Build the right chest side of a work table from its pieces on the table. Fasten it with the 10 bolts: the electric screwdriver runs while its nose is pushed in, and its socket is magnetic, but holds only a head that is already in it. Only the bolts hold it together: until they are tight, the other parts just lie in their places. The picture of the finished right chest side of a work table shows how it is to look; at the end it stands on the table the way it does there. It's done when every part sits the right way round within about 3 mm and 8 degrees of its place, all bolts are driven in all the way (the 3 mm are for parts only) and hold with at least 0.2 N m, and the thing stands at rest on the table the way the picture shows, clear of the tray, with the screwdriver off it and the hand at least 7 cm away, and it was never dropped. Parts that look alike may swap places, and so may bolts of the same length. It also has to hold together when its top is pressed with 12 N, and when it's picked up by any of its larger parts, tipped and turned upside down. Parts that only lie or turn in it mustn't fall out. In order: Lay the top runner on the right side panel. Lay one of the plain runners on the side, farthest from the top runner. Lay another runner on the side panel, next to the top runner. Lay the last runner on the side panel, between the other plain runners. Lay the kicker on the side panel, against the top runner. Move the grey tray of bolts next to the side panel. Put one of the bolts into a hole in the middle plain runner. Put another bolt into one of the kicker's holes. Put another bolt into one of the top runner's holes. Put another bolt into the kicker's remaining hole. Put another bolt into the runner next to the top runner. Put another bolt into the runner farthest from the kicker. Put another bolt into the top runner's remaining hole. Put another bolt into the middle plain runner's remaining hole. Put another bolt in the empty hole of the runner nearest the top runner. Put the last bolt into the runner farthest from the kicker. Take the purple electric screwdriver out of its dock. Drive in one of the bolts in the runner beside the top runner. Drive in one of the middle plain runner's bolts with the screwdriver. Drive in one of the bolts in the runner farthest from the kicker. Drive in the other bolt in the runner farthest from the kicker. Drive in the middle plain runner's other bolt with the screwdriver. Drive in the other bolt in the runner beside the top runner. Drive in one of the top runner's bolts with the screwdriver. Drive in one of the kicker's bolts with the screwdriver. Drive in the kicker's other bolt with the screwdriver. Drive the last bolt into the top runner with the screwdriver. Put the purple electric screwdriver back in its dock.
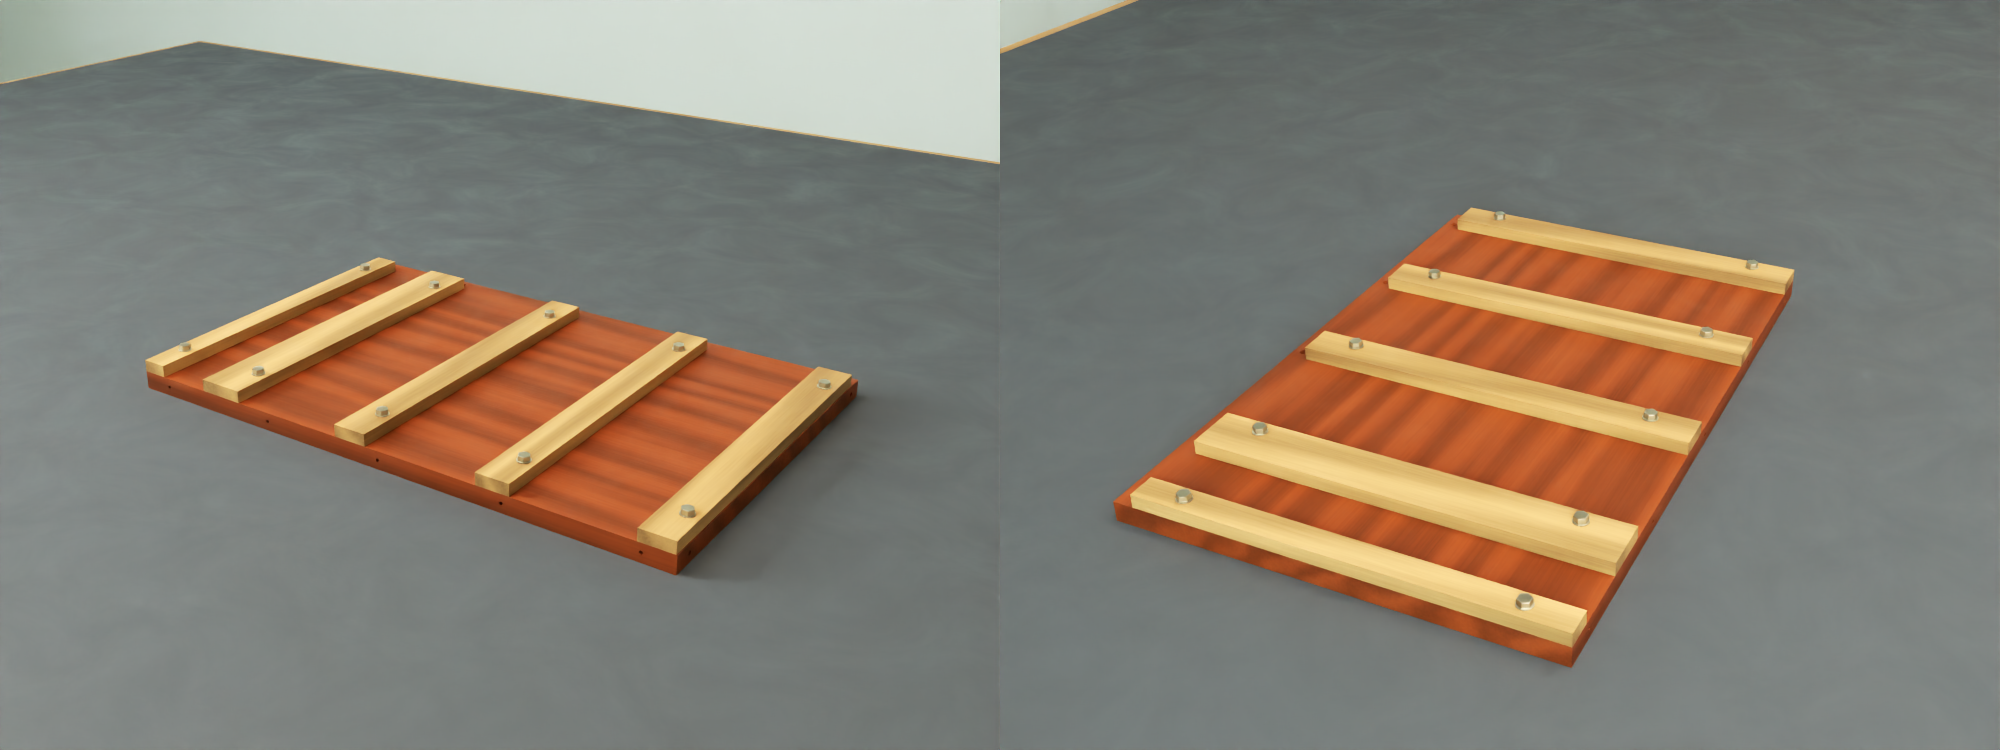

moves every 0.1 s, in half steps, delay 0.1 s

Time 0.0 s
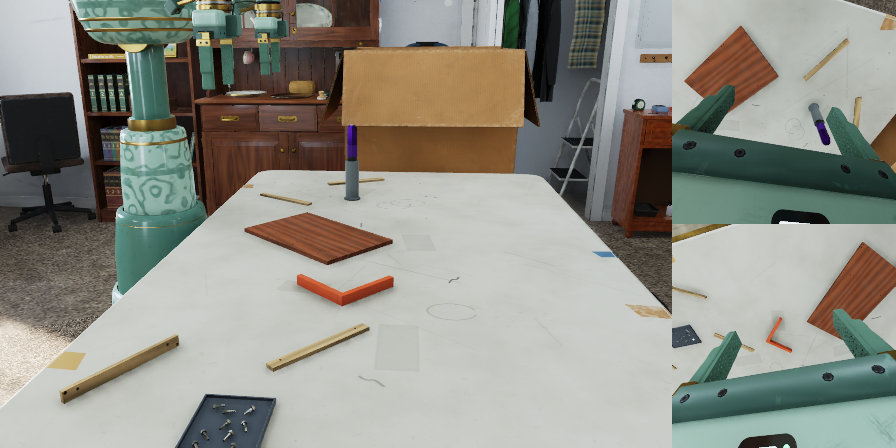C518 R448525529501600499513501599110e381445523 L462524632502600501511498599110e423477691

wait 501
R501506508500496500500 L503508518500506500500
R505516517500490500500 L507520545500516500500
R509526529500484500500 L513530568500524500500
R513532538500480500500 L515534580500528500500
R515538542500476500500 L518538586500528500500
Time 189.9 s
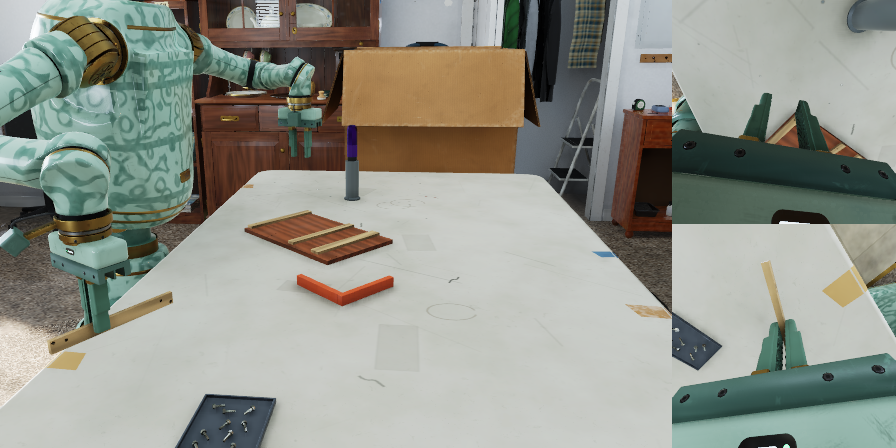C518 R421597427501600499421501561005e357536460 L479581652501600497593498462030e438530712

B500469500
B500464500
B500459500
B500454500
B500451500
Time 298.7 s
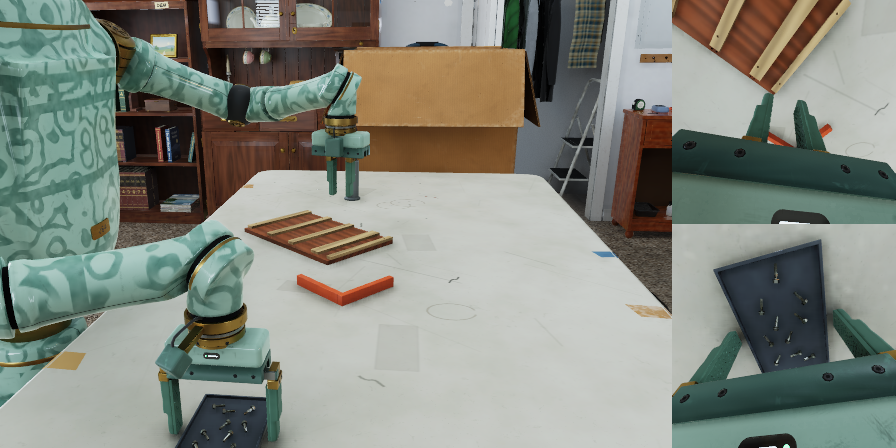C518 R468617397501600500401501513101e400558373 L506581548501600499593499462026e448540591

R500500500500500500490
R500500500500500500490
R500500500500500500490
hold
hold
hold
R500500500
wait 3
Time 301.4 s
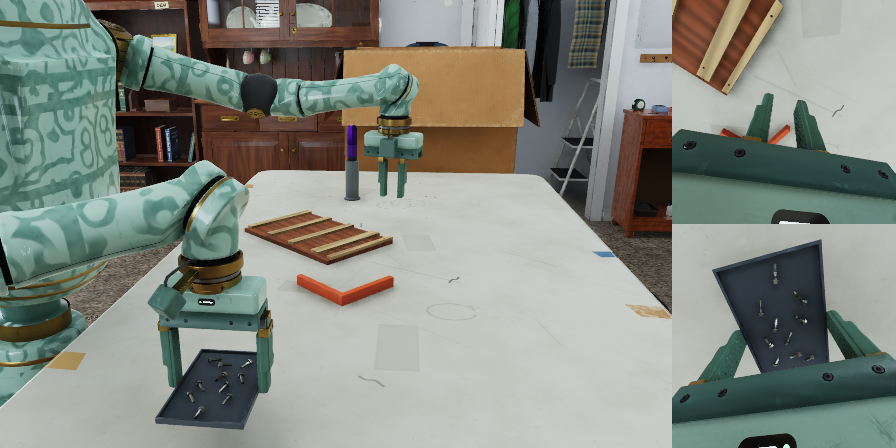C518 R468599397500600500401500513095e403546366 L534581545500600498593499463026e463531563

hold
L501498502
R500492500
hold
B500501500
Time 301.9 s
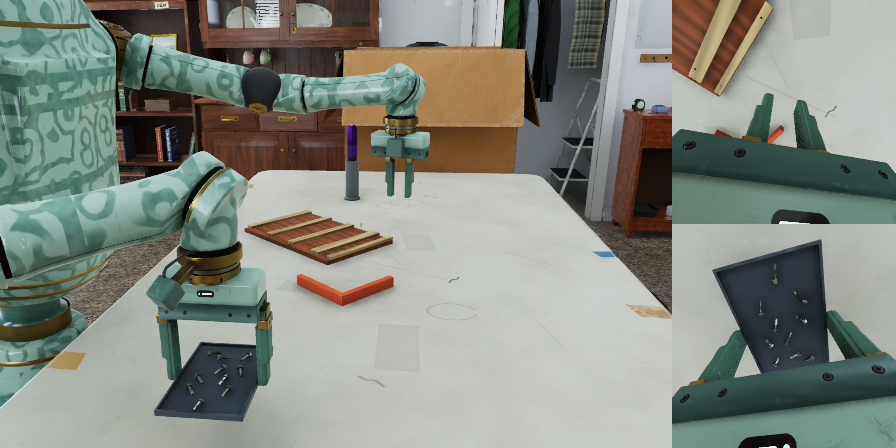C518 R468598397500600500401500513095e403546366 L536581545501600498593498463026e464529560

B500505500
B500510500
B500516500
B500523500
B500529499
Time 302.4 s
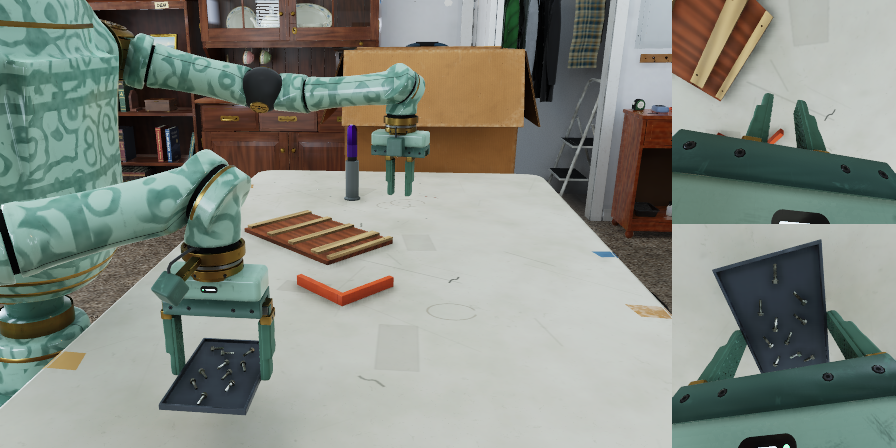C518 R469598401501600501401500513095e404546370 L537581549501600498593498463026e464529565

B500535499
B500540500
B500545500
B500550499
B500554499
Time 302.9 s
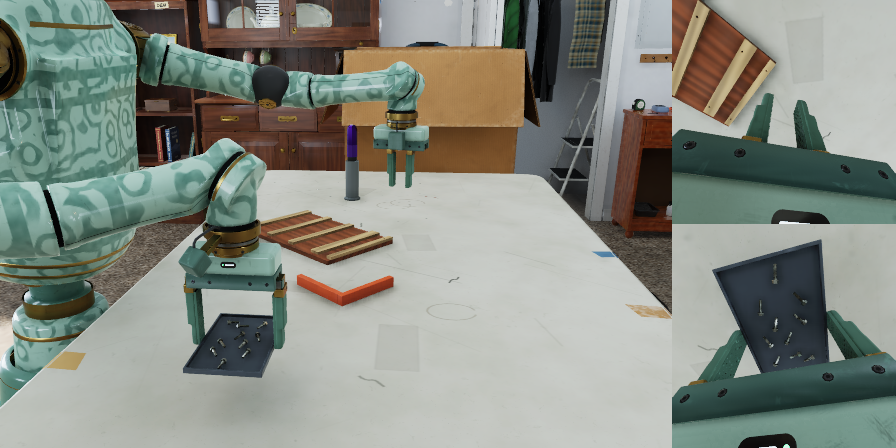C518 R471598421501600501401500513095e406546390 L539581568501600498593498463026e467529584

B500557499
B500560499
B500563499
B500565499
B500567499
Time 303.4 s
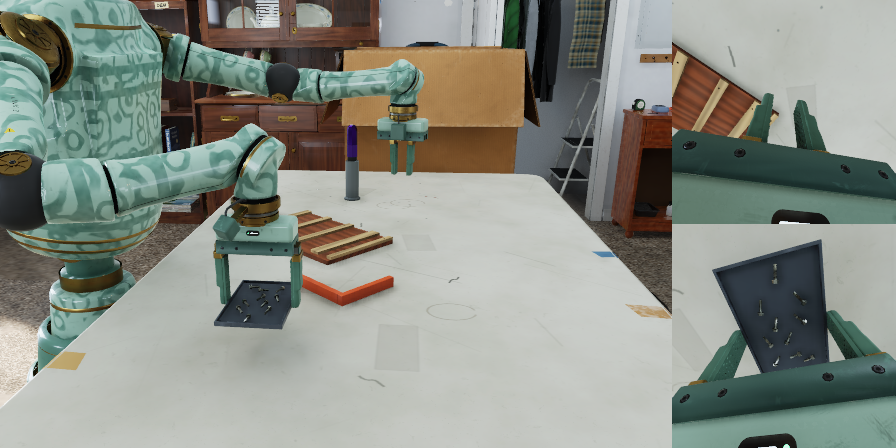C518 R474598451501600501401500514095e409546421 L544581599501600498593498462026e471529615

B500568500
B500568500
B500567499
B500566499
B500564499
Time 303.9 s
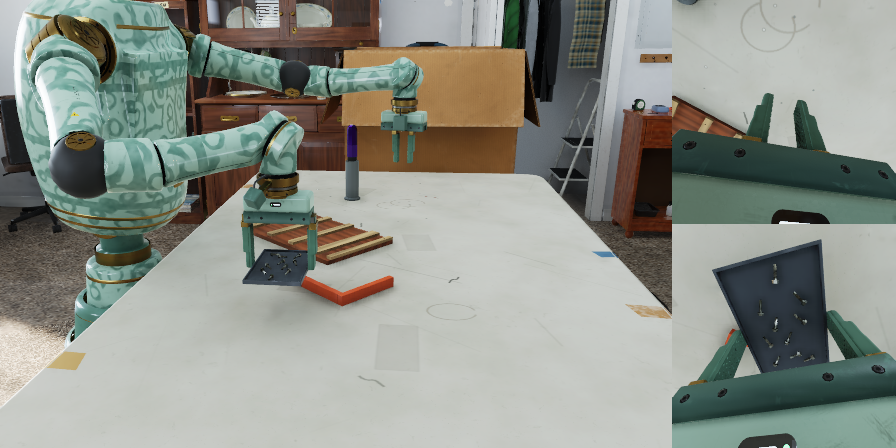C518 R479598488500600500401500514095e414546457 L548581635501600498593498462026e476529651

B500562499
B500560499
B500557499
B500552500
B500548500
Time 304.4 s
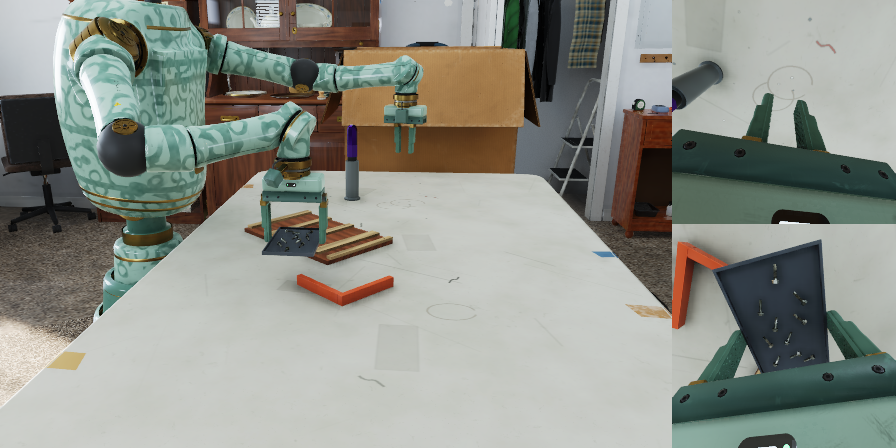C518 R483598520501600500401500514095e418546490 L553581667501600498592498462026e481529684

B500543499
B500538499
B500533500
B500527500
B500521500
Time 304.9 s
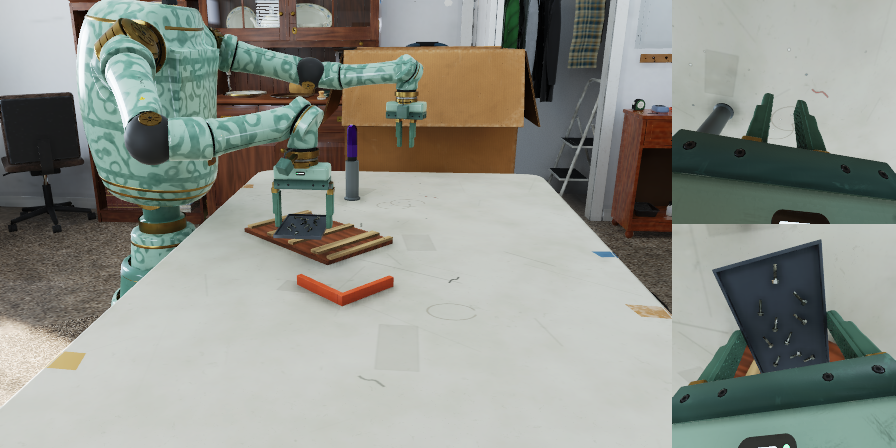C518 R486598543501600500401500514095e420546512 L556581689501600498592498462026e484529706

B500515500
B500509500
hold
hold
hold
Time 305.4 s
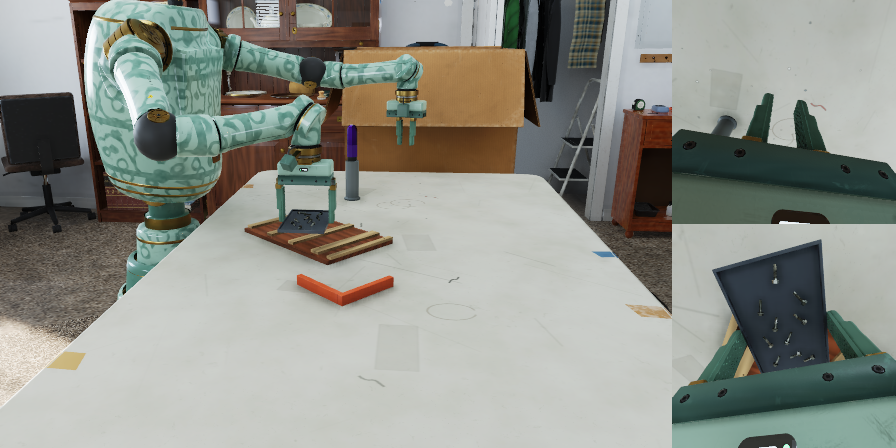C518 R487598550501600500401500514095e421546519 L557581697501600498592498462026e485529713

hold
hold
hold
hold
hold
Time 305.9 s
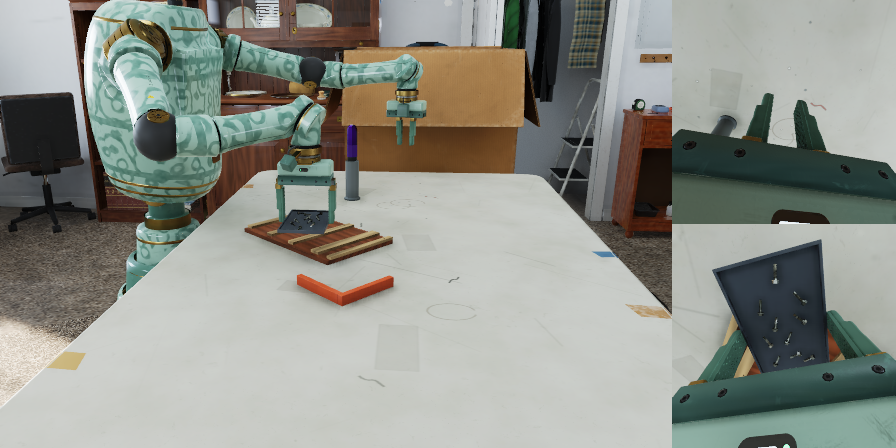C518 R487598549501600500401500514095e421546519 L557581696501600498592498462026e485529713

hold
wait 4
R483494490500492500500
R463498474500482500500
R447502461500476500500
R439504456500472500500
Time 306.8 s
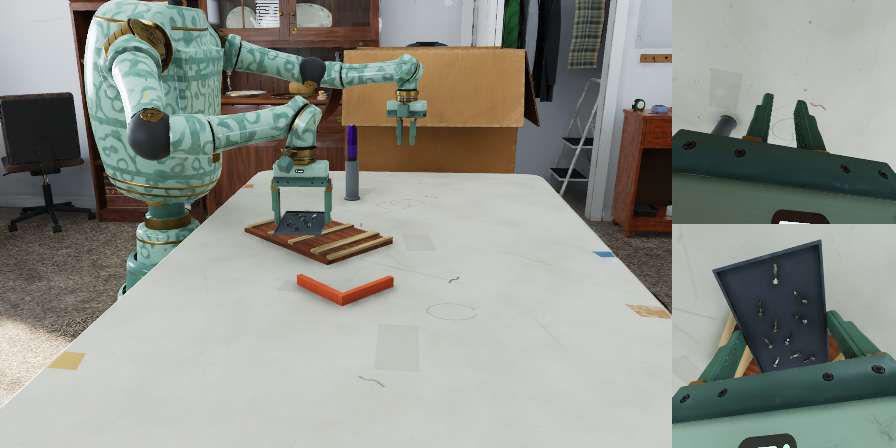C518 R483598547501600501400501508095e417545517 L557581696501600498592498462026e485529713

R437504456500472500500
R437504456500472500500
R436506455498472501500
R437506452498470501500
R443514454500472500500
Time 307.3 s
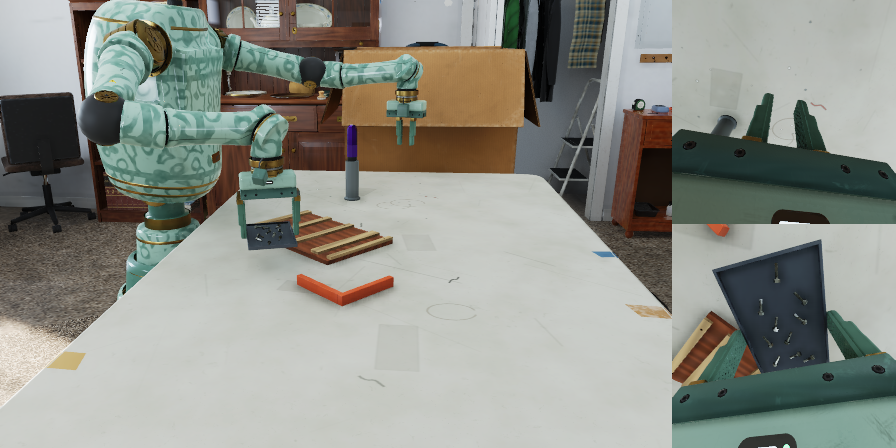C518 R467601535501600501402501481095e400535509 L557581696501600498592498462026e485529713

R447526459500476500500
R458538472498484501500
R476544484498492501500
R491538495500496500500
R496526502
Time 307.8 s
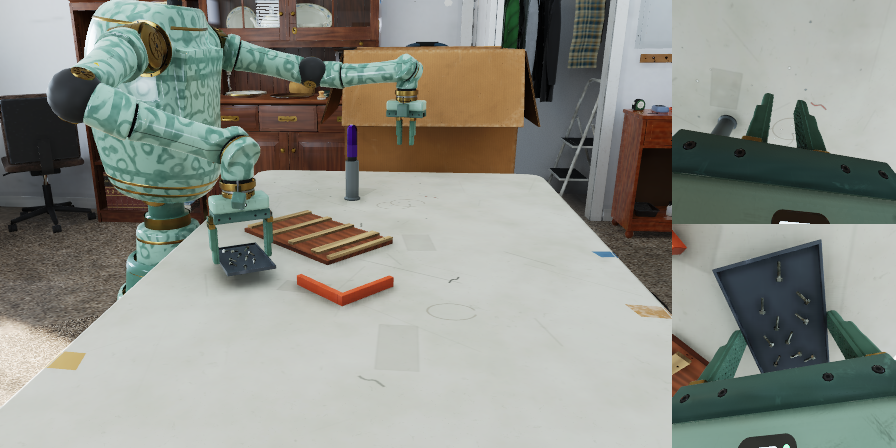C518 R455611526501600501407501462095e392527506 L557581696501600498592498462026e485529713

R499512503
hold
R498494501
hold
hold
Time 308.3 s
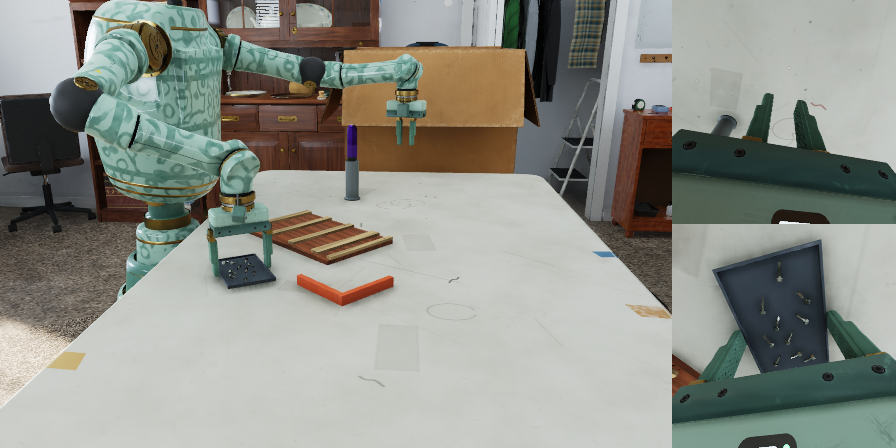C518 R455616526501600501408501461095e392530507 L557581696501600498592498462026e485529713

R500494500
R500498500
R500502500
R498502501
R498500501
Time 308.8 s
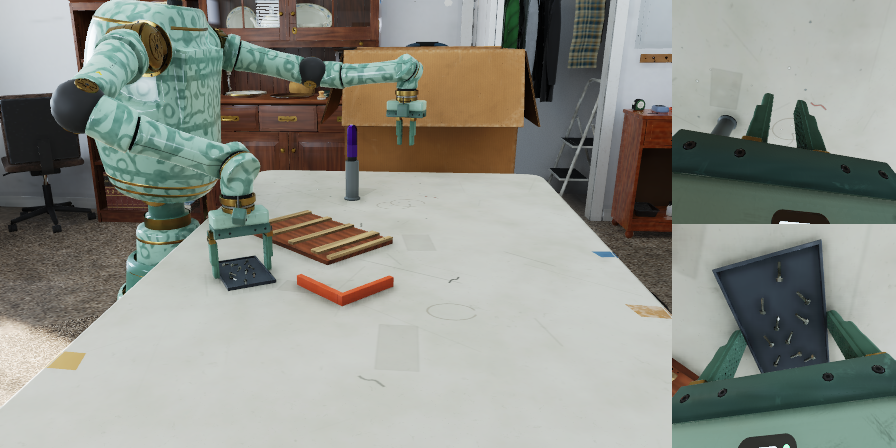C518 R455617526500600501408501462095e392531507 L557581696501600498592498462026e485529713

R498494501500500500500
hold
hold
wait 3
R501494502500500500514
R501498502
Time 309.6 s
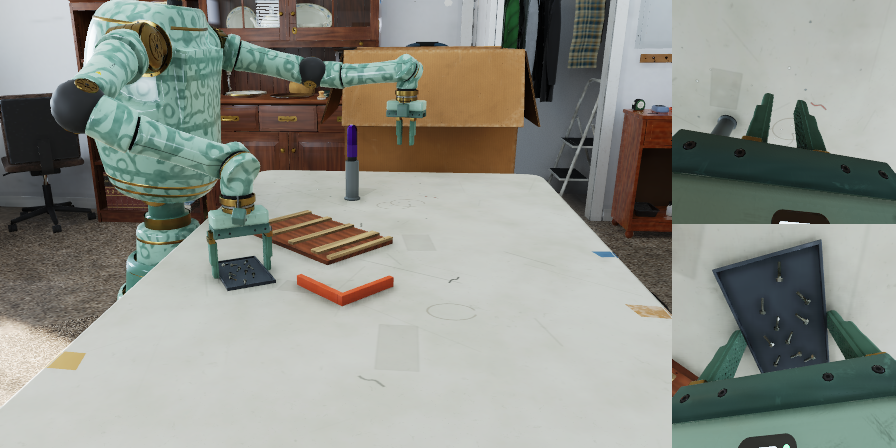C518 R455617526500600501408501462095e392531507 L557581696501600498592498462026e485529713

hold
hold
hold
hold
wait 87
R498496501
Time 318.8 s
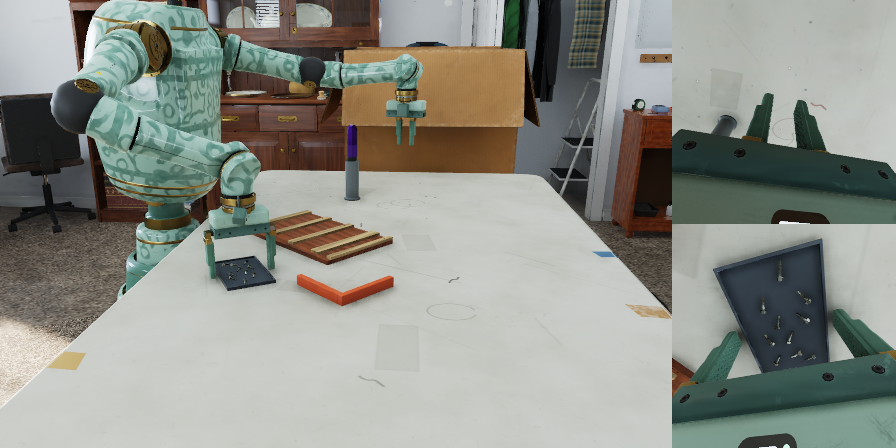C518 R455617526500600501408501462109e392531507 L557581696501600498592498462026e485529713

R497474499497498497500
R495452498494494496500
R490448497484486492500
R484458498475476486500
R481472497469470482500
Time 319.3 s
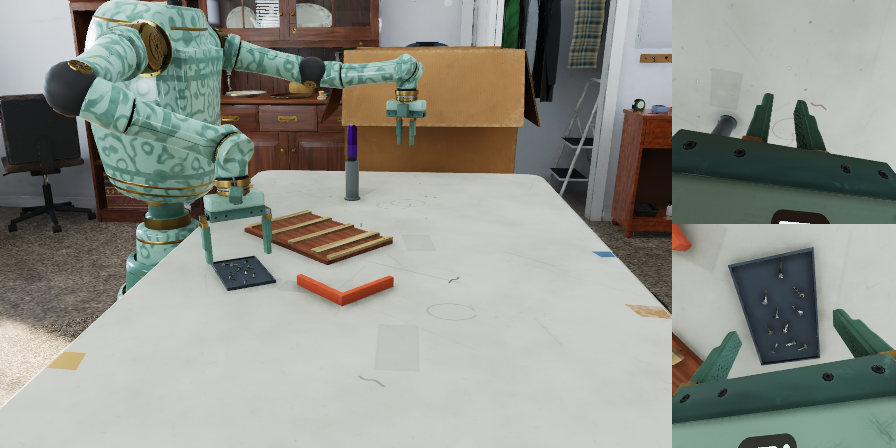C518 R454608526506600492411501454109e391523506 L557581696501600498592498462026e485529713

R481484495468470479460
R481492497469468476460
R481496497470468473460
R484496498471468471460
R484496498473466470460
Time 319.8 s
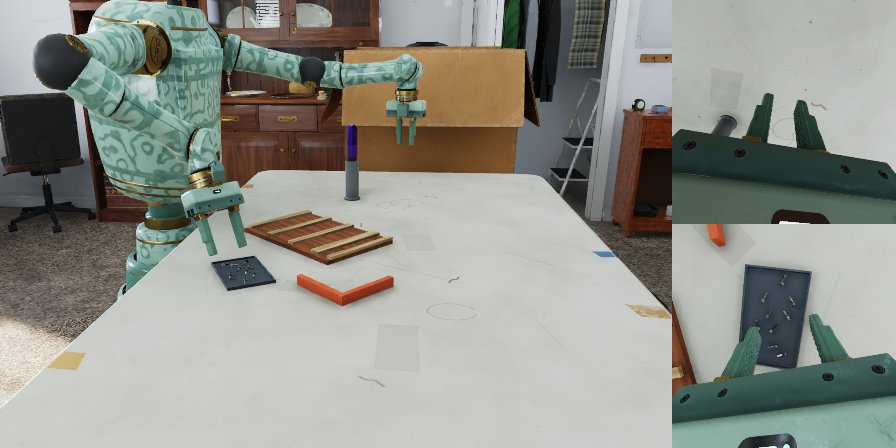C518 R449604525532589469428501430044e388512504 L557581696501600498592498462026e485529713

R483494500476466467482
R484494502478468466500
R486500503480470467500
R486508503484474472500
R489522505490482480500
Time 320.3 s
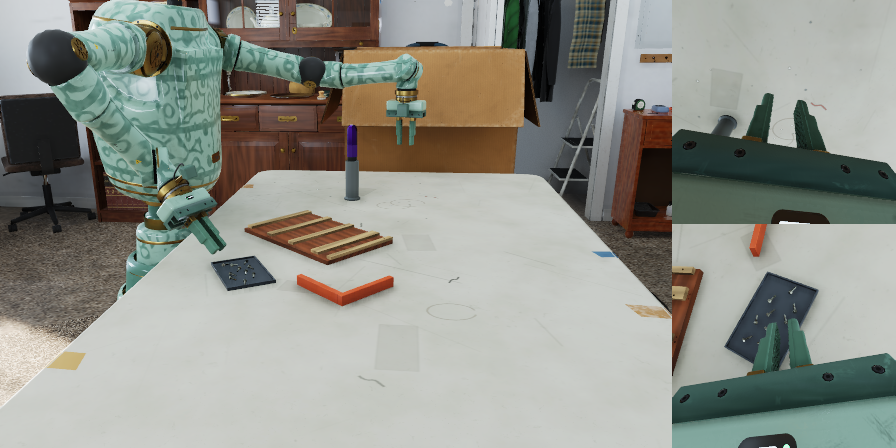C518 R444604526565568466452502412011e386511504 L557581696501600498592498462026e485529713

R494530502495490489500
R498522501
hold
hold
hold
hold
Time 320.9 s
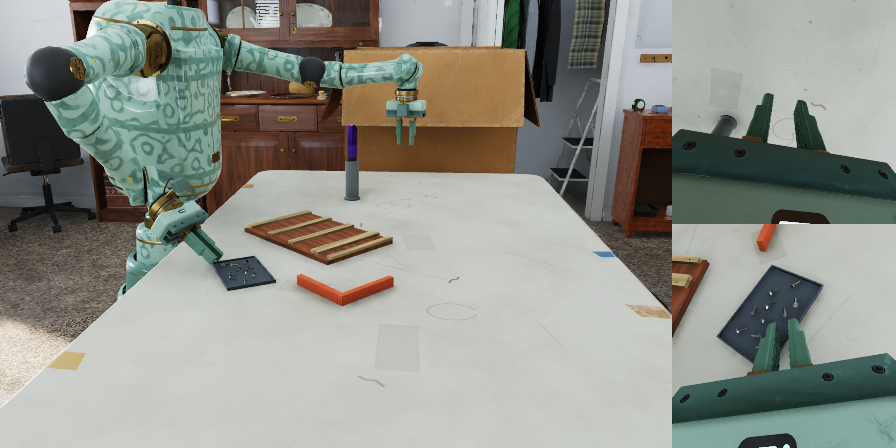C518 R443608526571562468458502409011e384517505 L557581696501600498592498462026e485529713

hold
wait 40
R509502496
R525510488497500499500
R534514484
R531514485
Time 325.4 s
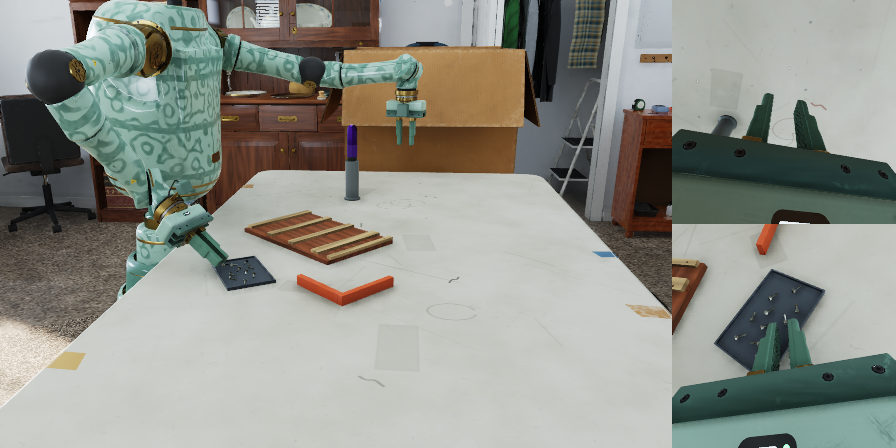C518 R447610525572562468458501409011e384518505 L557581696501600498592498462026e485529713

R521512489
R513510495
R504508498
R500508500
R498506501
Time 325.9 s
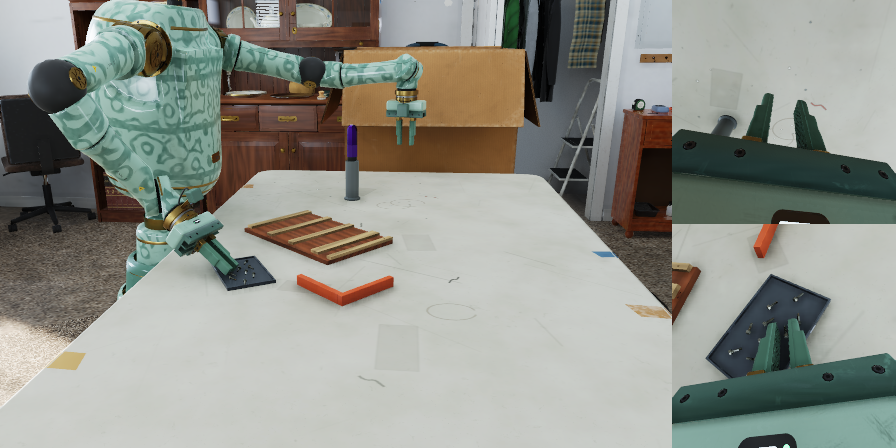C518 R451613523572562468458501409011e384522506 L557581696501600498592498462026e485529713

R500502500
R500502500500500500488
hold
hold
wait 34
R499488503501498502500
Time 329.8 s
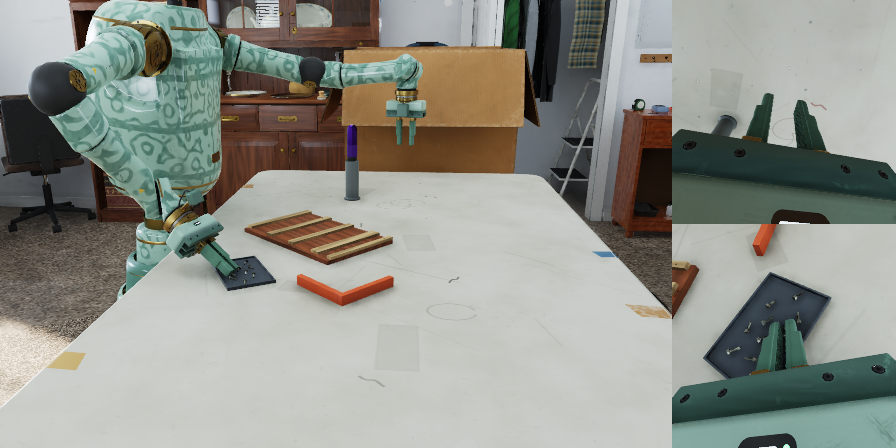C518 R451614523572562468458501409006e384523506 L557581696501600498592498462026e485529713

R499462509502496504500
R507444523505492511500
R514448544508486525500
R519466562511478537500
R520484572514474544500
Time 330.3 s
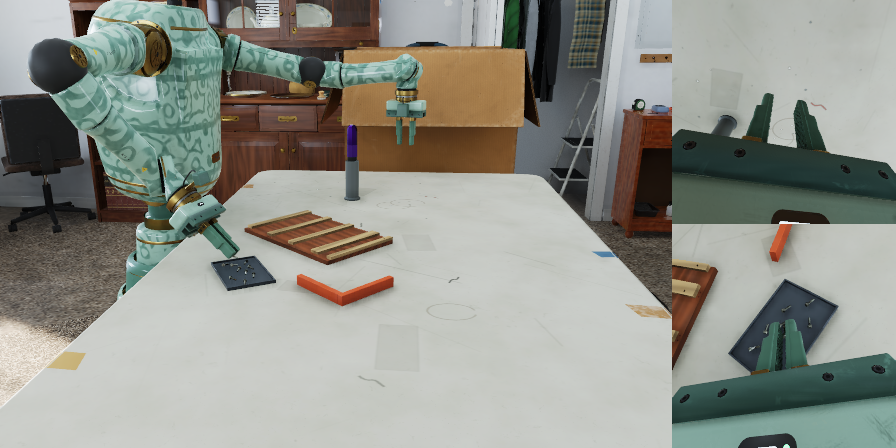C518 R453605528567570474464500407006e386512505 L557581696501600498592498462026e485529713

R523494577512472547500
R522498580511472547500
R518498581509472548500
R513500579507472549500
R512500577505472550500
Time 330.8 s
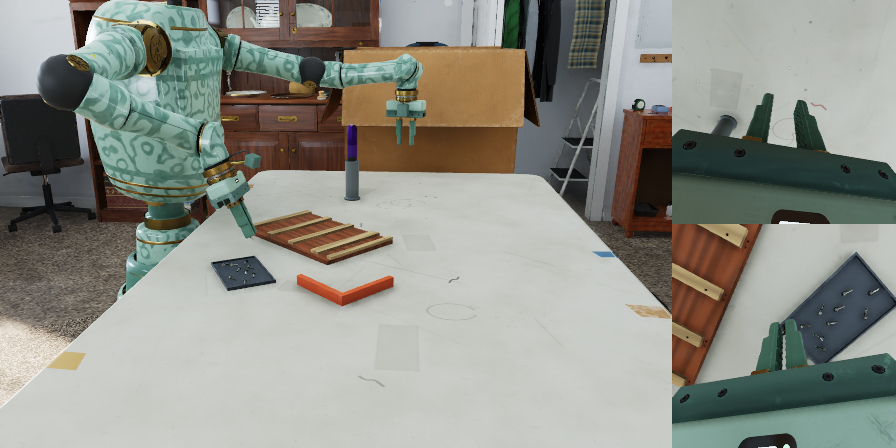C518 R459603548535593495488500401006e389524506 L557581696501600498592498462026e485529713

R513498575501472549500
R515496574497470551500
R517494573494470550500
R517492573490472549500
R518490570486472546500
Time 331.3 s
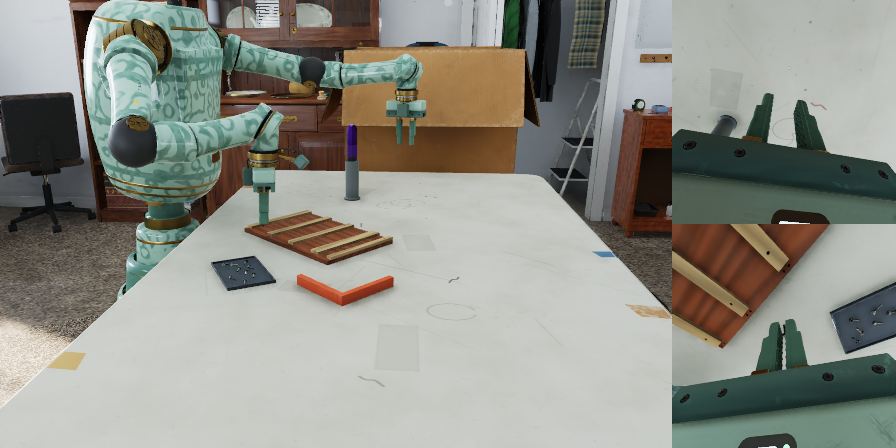C518 R463603568490600500515502401006e414549519 L557581696501600498592498462026e485529713

R519494563485474543500
R516506556487478538500
R510518541490484528500e571488562
R504530520494492513500
R500530506
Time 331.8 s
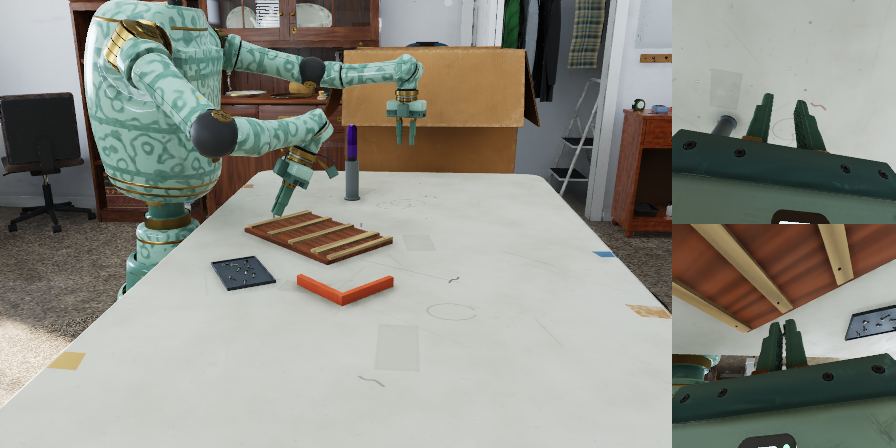C518 R468604584456588483536500407006e445547538 L557581696501600498592498462026e485529713

hold
R500504500500500500500
R500500500
hold
hold
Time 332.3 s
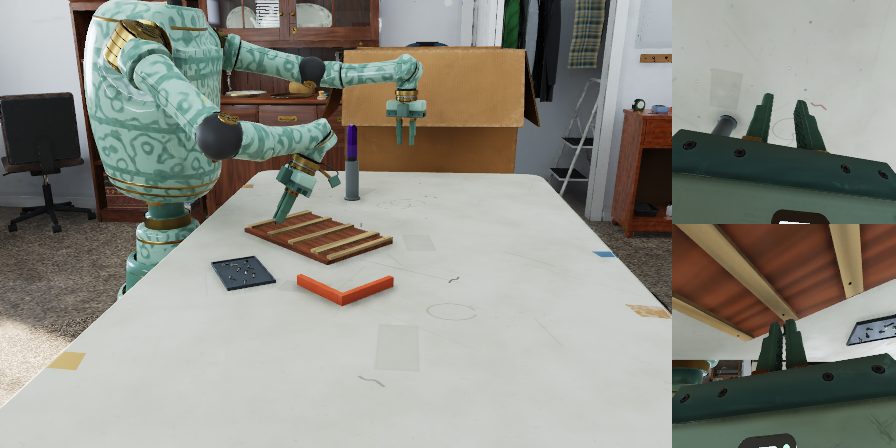C518 R468608585455587482537500407006e445550540 L557581696501600498592498462026e485529713

hold
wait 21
R500504500
R500512500
R500516500
R500514500
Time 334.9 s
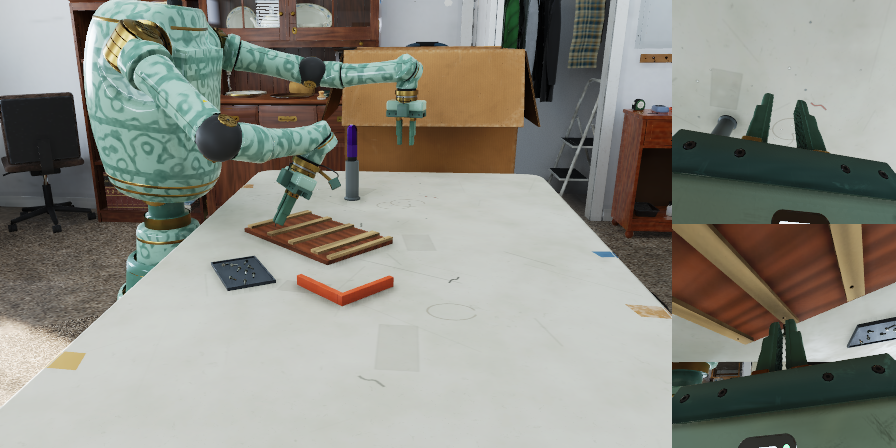C518 R468610585454587482537500407006e445551541 L557581696501600498592498462026e485529713

R497508499
R498504501
R500504500
R500504500
R498504501
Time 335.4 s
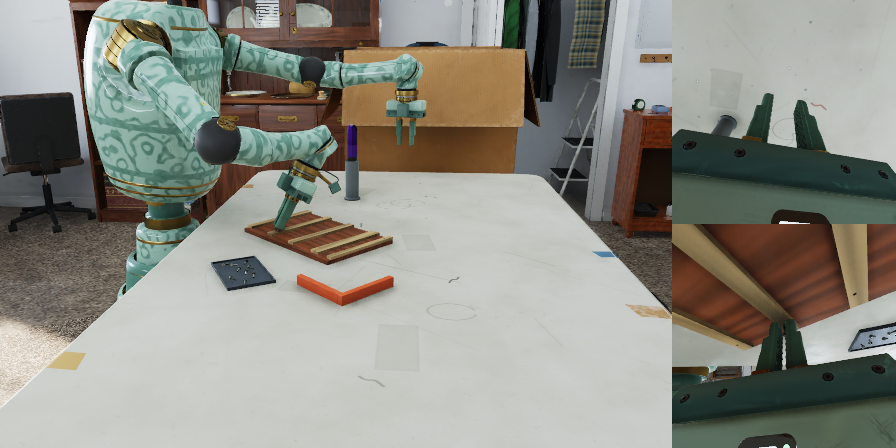C518 R468612585455587482537500407006e444552541 L557581696501600498592498462026e485529713

hold
hold
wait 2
Re516474491
R500500500500500500515
R500498500502500499508
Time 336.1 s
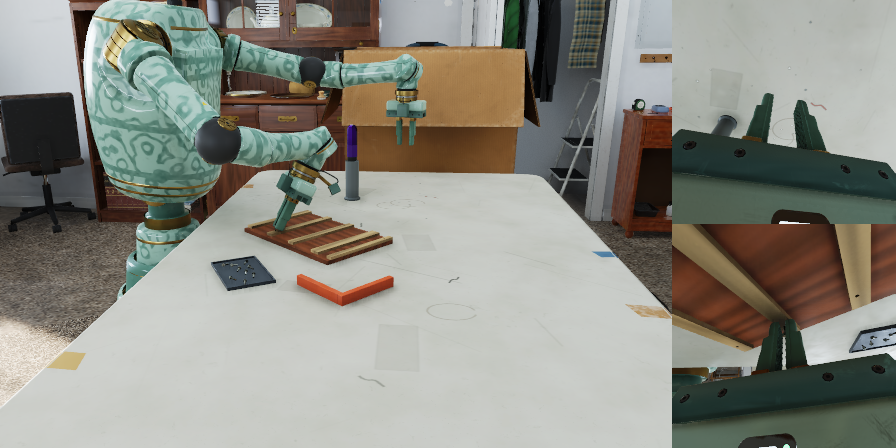C518 R468613585455587482537500407006e445551541 L557581696501600498592498462026e485529713

hold
hold
hold
hold
hold
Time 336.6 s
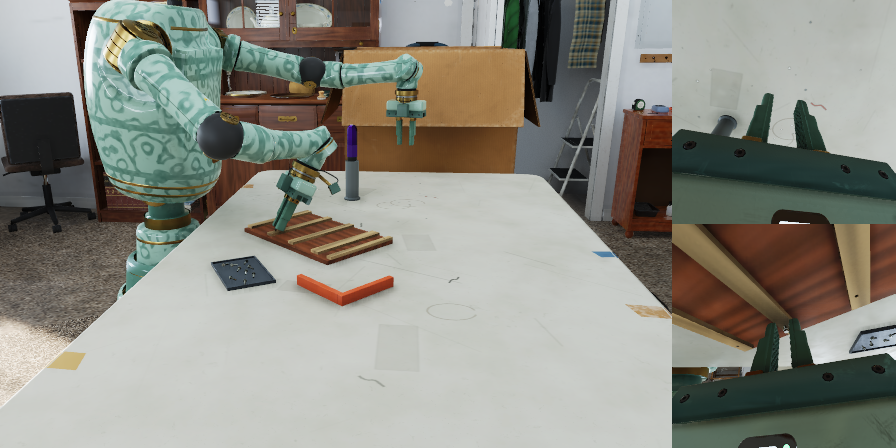C518 R468613585455588483537501407014e445550540 L557581696501600498592498462026e485529713

hold
hold
Re508488499
hold
hold
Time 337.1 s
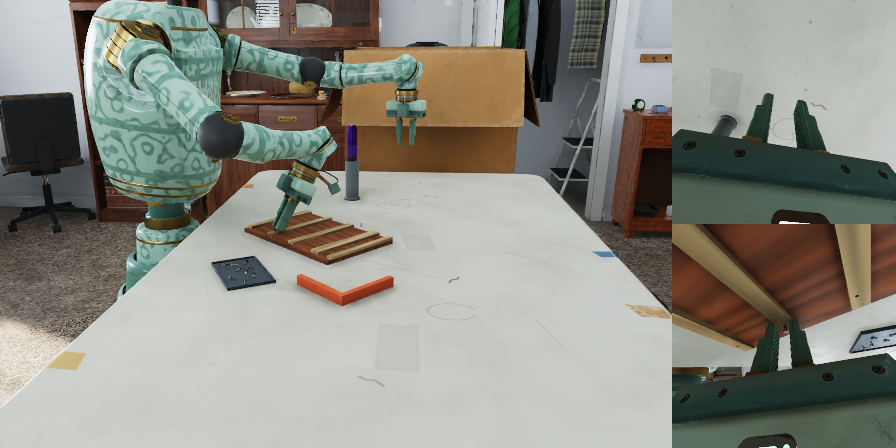C518 R468613585455587483537501407014e446549540 L557581696501600498592498462026e485529713

hold
hold
hold
hold
hold
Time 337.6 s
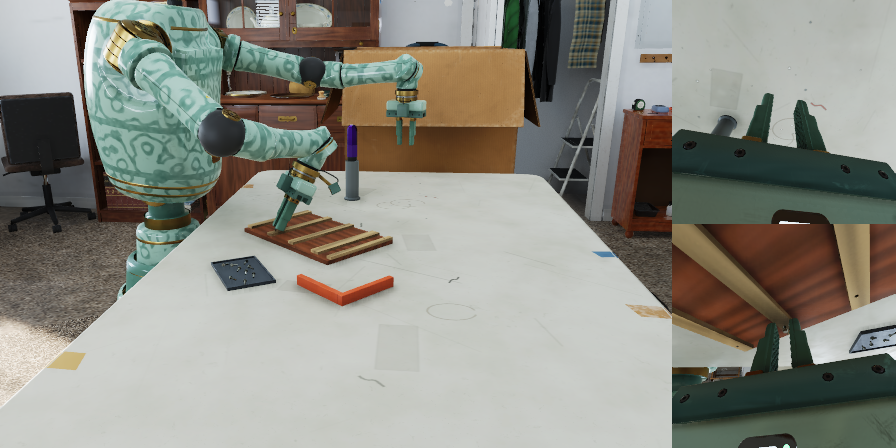C518 R468613585455587483537501407014e446548540 L557581696501600498592498462026e485529713

hold
hold
hold
hold
hold
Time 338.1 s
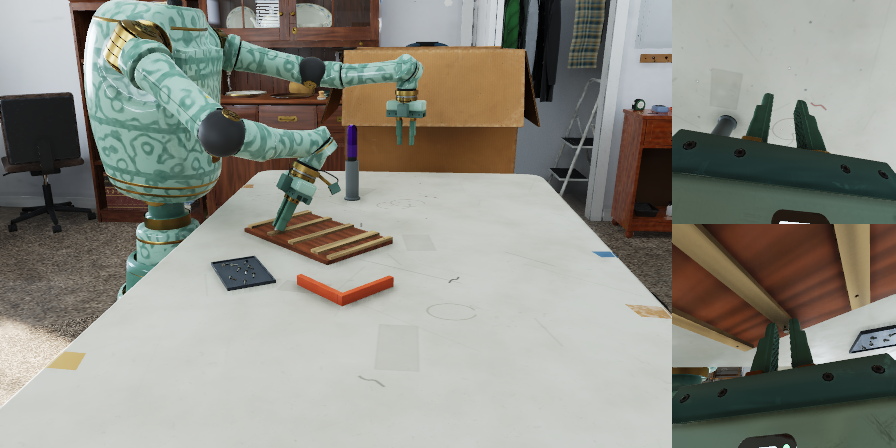C518 R468613585455587483537501407014e446548540 L557581696501600498592498462026e485529713

hold
hold
hold
hold
hold
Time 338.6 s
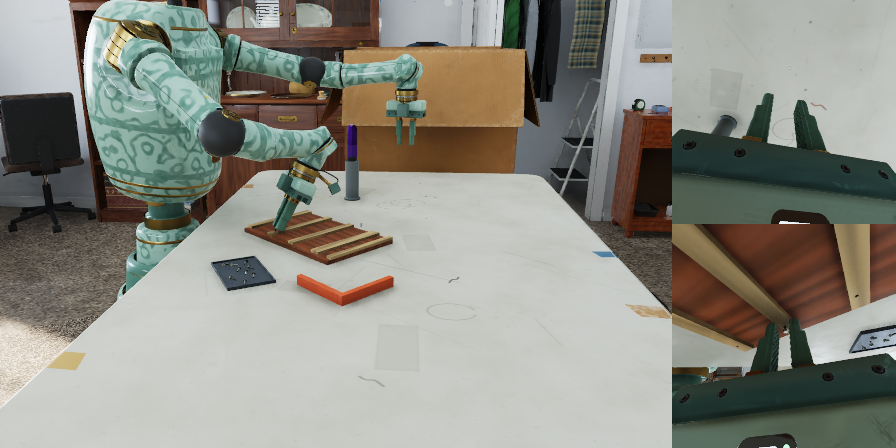C518 R468613585455587483537501407014e446548540 L557581696501600498592498462026e485529713

hold
hold
hold
hold
hold
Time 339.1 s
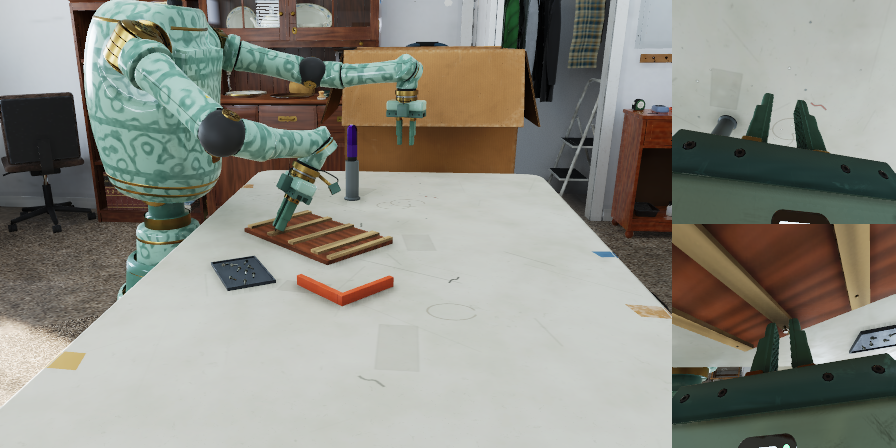C518 R468613585455587483537501407014e446548540 L557581696501600498592498462026e485529713

hold
hold
hold
hold
hold
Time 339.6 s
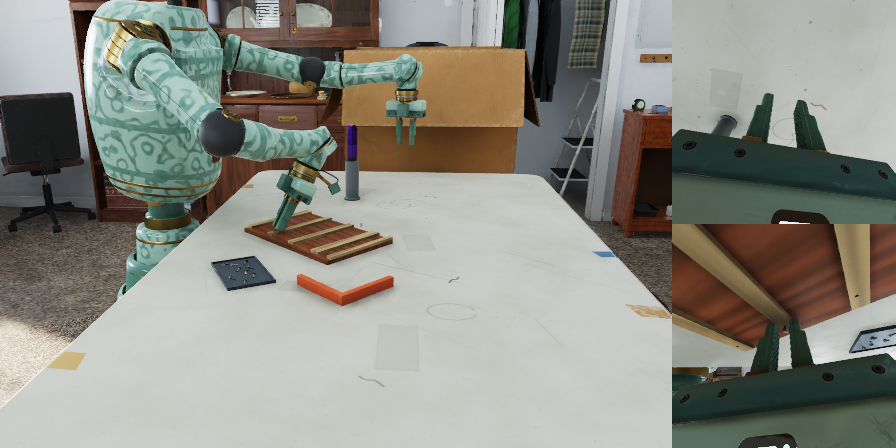C518 R468613585455587483537501407014e446548540 L557581696501600498592498462026e485529713

hold
hold
hold
hold
R498492496499502498500
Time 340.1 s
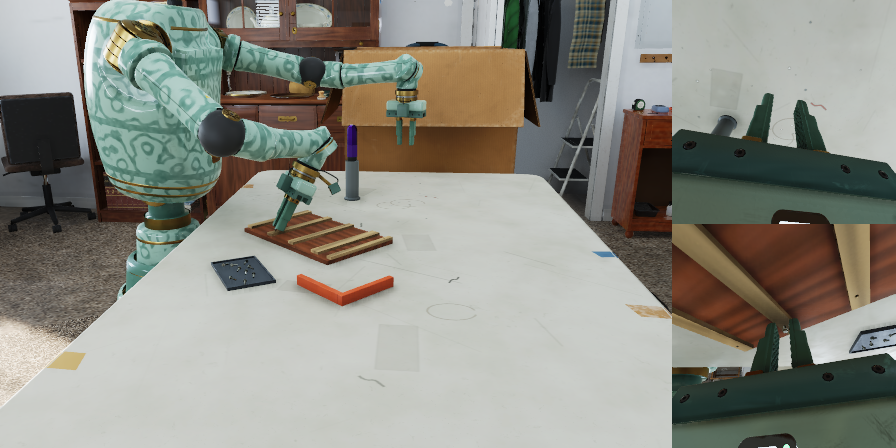C518 R468613585455587483537501407014e446548540 L557581696501600498592498462026e485529713

R496472491501508493500
R495460483505520485500
R494468470508532477500
R494482459508540471500
R494494453506542467500
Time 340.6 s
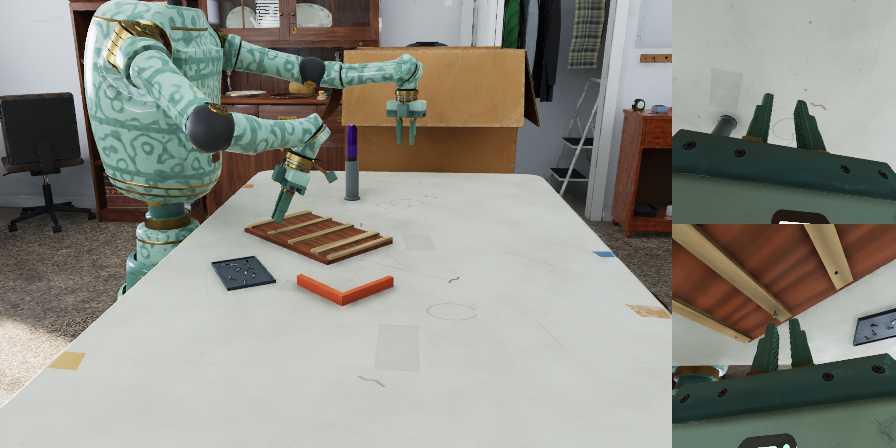C518 R467606581463592491524500403014e441544531 L557581696501600498592498462026e485529713

R495500450503544464503
R497502450500546463500
R496502448498546464495
R493500447495544465500
R493500445490544465500
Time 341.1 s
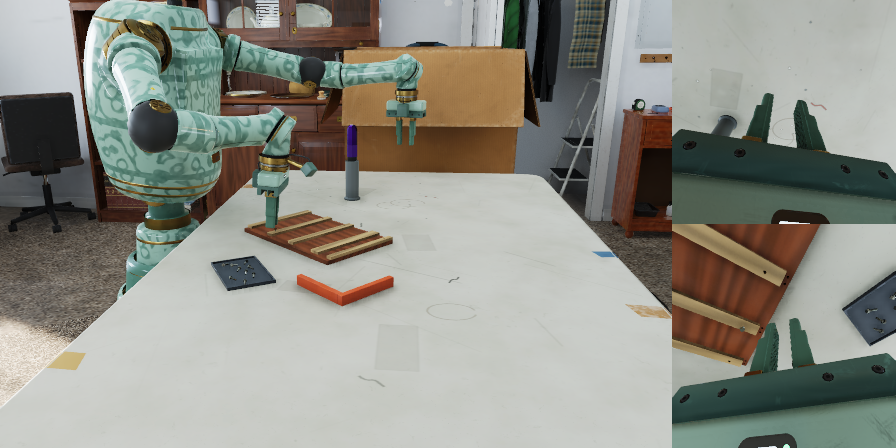C518 R466606567494600502482501402012e418540515 L557581696501600498592498462026e485529713

R495500444488544466500
R494500442485544467500
R496498441483544468500
R493496440479546470500
R492496437476546473500
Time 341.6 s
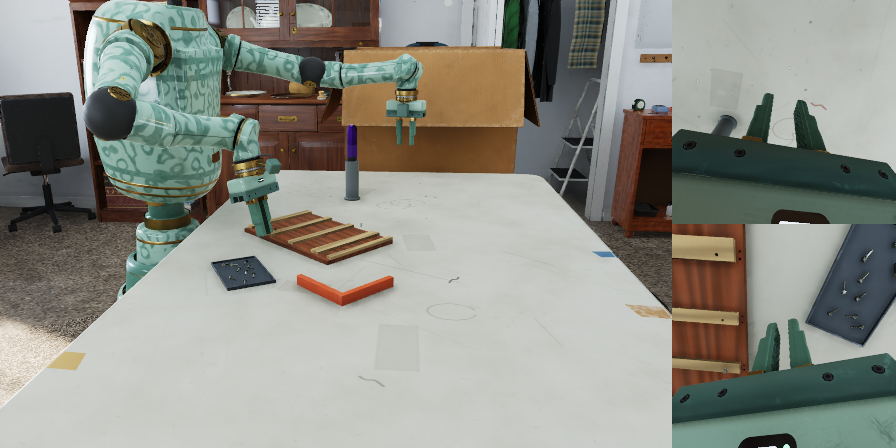C518 R465605551523596485443501418012e403534509 L557581696501600498592498462026e485529713

R489496435474544474500
R487496436471544477500
R486494439470546480500
R486494439468546480500
R484496440467544483500
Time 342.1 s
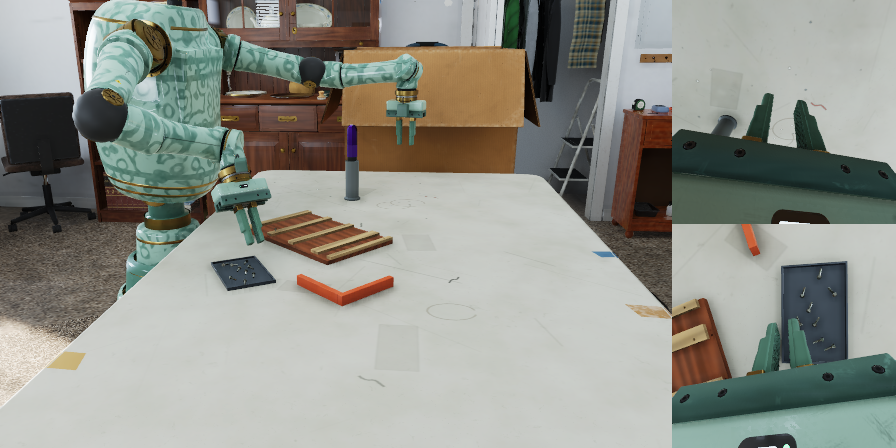C518 R461604534530582451414501448012e400536509 L557581696501600498592498462026e485529713

R484500444467542488500
R486512454471536492500
R491528471481522497500
R492530486491512499500
R496518495
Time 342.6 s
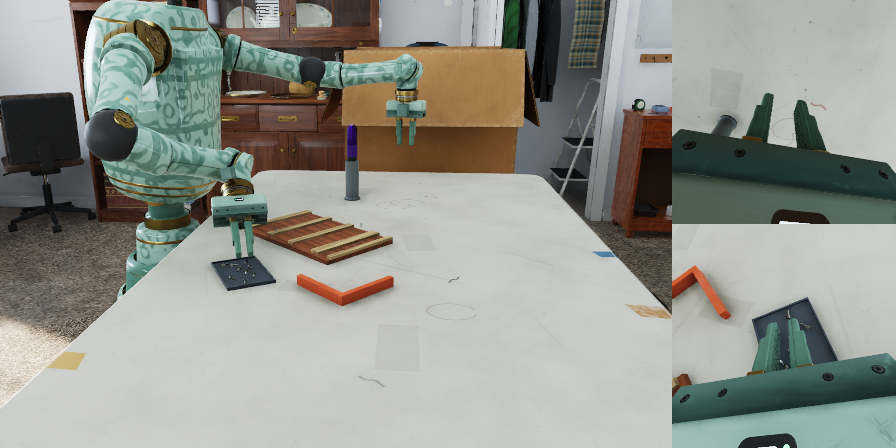C518 R457606521517564425402502479012e402545514 L557581696501600498592498462026e485529713

hold
hold
hold
hold
hold
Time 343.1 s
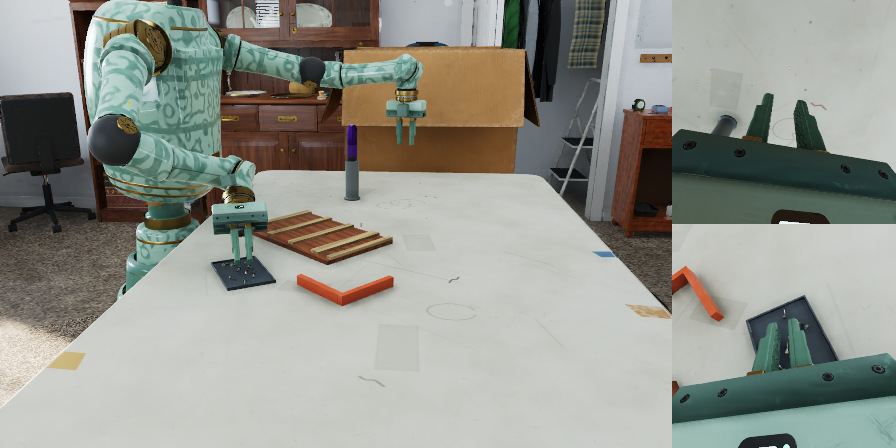C518 R457608520515562423402501481012e402547515 L557581696501600498592498462026e485529713

hold
R498498501498500501500
hold
hold
hold
